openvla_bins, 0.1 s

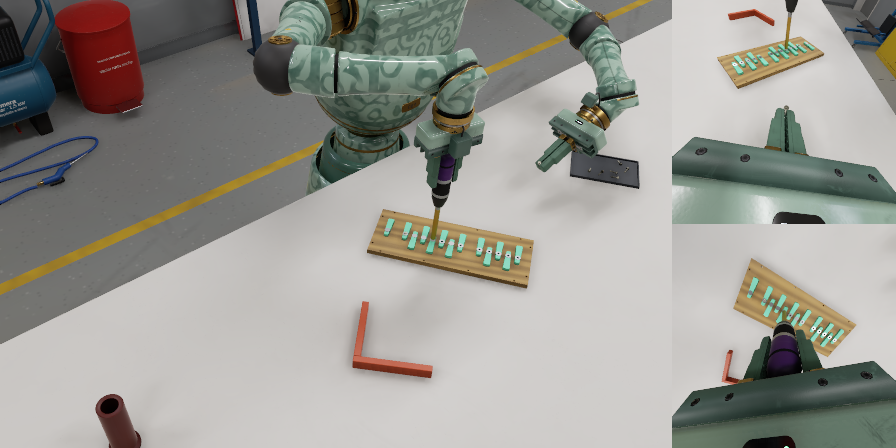R 193 -86 1216, -2 72 70, 90 -29 32, 33. L 433 -125 1397, -74 68 0, -49 -53 69, 2. Base. Camera 1704, 1 -73 -68

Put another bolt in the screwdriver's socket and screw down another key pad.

128 128 128 128 128 128 53 119 131 124 125 116 138 0 128 128 128
